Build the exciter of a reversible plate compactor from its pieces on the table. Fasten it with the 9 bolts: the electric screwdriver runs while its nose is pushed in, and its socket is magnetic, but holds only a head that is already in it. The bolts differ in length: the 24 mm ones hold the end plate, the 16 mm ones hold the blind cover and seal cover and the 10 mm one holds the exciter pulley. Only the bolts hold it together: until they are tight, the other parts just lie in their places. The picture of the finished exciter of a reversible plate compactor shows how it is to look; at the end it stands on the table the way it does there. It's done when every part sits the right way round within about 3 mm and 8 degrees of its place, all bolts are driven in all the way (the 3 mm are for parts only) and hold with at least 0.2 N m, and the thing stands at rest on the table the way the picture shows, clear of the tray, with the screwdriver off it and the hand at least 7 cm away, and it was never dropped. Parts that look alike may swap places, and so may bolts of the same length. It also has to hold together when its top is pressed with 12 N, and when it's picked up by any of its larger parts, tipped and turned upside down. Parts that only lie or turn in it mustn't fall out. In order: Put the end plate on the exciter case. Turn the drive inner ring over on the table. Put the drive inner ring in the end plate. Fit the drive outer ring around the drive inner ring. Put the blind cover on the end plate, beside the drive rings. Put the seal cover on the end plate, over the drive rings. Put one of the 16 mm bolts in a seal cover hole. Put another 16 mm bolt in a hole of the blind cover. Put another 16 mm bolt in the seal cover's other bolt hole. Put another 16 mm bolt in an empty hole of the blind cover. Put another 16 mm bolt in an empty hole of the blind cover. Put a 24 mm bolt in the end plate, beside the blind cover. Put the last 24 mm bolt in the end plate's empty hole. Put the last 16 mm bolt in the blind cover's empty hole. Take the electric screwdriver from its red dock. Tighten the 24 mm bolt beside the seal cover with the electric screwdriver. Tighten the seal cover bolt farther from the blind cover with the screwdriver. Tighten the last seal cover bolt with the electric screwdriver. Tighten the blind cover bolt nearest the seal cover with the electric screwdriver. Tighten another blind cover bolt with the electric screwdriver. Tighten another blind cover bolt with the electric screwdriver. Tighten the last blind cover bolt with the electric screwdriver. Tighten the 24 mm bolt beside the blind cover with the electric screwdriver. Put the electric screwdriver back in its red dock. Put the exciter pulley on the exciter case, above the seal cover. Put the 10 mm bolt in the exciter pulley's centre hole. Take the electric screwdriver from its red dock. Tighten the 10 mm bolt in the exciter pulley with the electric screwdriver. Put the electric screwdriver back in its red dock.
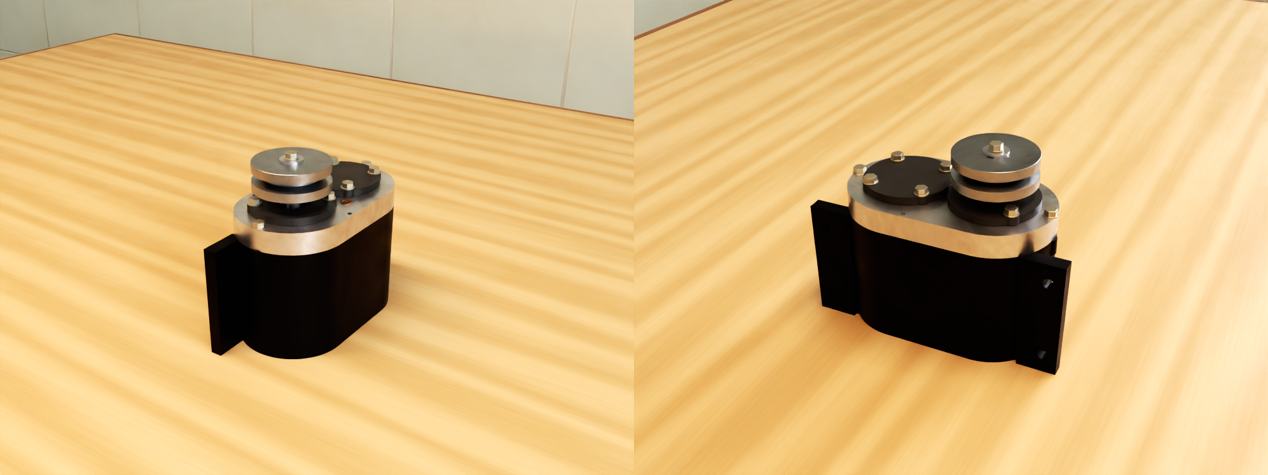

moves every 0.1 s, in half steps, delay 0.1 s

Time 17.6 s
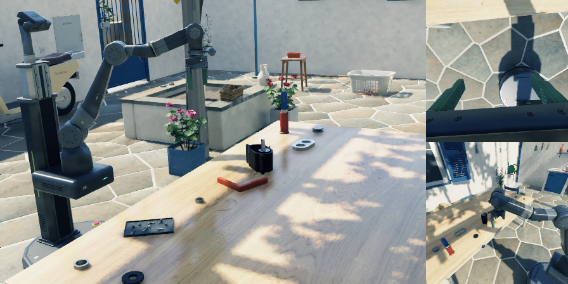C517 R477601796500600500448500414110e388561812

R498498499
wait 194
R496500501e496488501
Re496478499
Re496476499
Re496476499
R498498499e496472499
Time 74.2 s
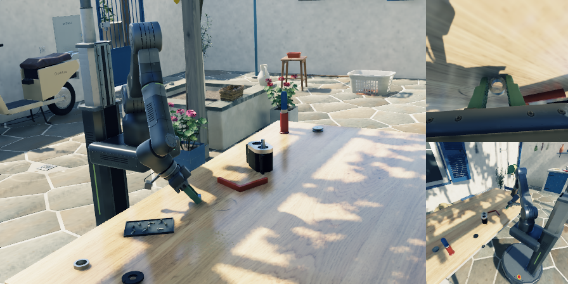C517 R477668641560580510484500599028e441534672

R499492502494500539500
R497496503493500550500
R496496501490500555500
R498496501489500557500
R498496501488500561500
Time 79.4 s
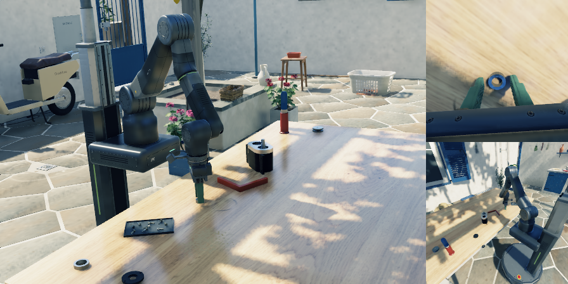C517 R478668641500600500484500599043e465530687

R499498502500500500460
R500498500500500500469
R500500500
hold
hold
hold
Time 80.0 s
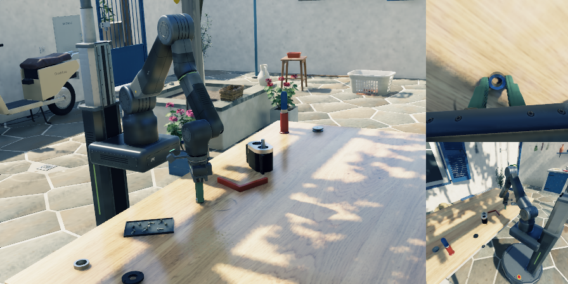C517 R478668641500600500484500599028e465530687

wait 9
R499496502
R501482502
R503464503
R510448512500498500500
R520442526500496500500
R536444548500492500500
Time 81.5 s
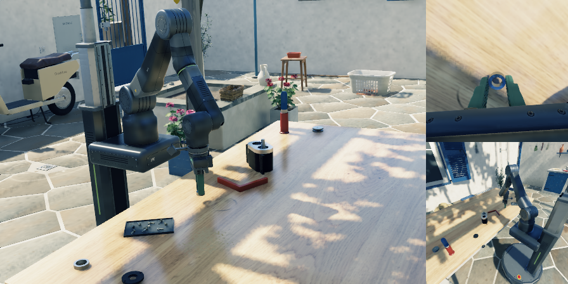C517 R481658644500600500482500598028e463523694

R550450567500488500500
R556454576500484500500
R558456575500484500500
R560456575502486499500
R561458577502486499500
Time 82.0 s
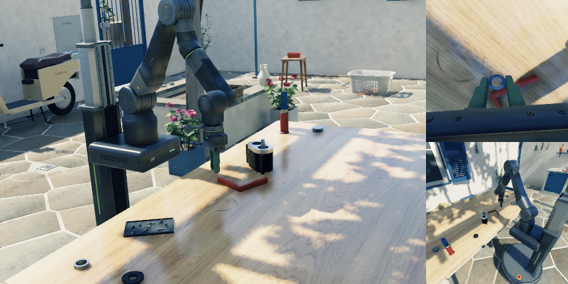C517 R494647661500600499471501596028e465515708

R563460578500484500500
R563462578500484500500
R565464578502484499500
R566466575502484499500
R566468575499484498500
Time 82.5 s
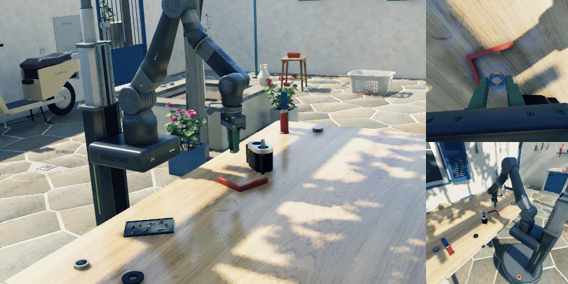C517 R512637681499600500457500590028e467510724

R564470576499484498500
R565470578502484499500
R567470579502486499500
R564474576500486500500
R555478570500486500500
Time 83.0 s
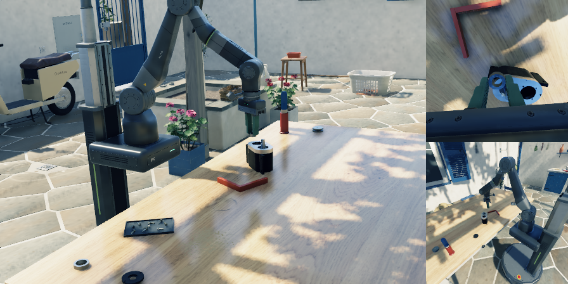C517 R532628704500600499443501582028e471509738

R542488555502490499500
R529502538501492498500
R515526519
R504542507
R499538502500500500500
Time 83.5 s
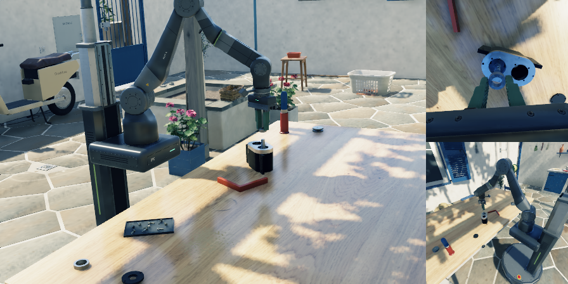C517 R539631713500600499438501579028e475511742

R498524501
R498510501
hold
hold
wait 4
R498502499
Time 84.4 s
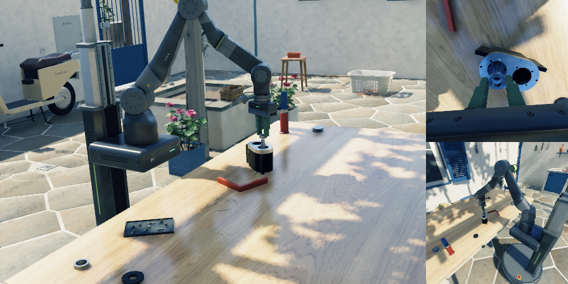C517 R539636713500600499438501579028e478513741

R496506499
R496510499
R496514499
R498520499
R498524501
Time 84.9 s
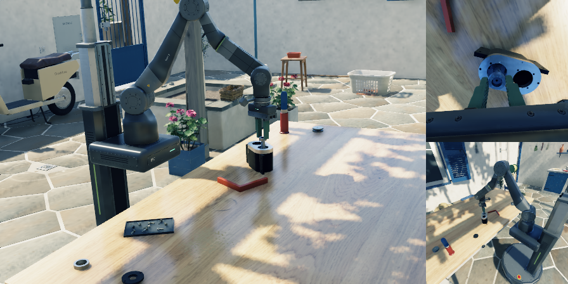C517 R539639713500600499438500579028e479514741

R498524501
R498522501
R498516501
R498512501
R496508499
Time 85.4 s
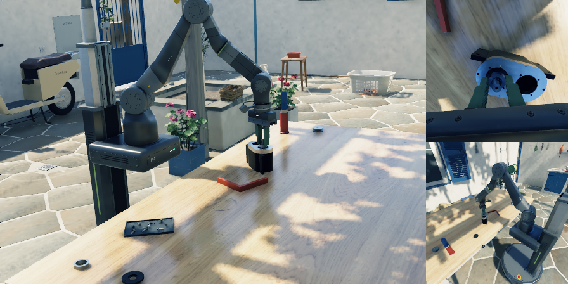C517 R539645713500600499438501579028e483517740

R496506499
hold
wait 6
R500504500
hold
R502504499
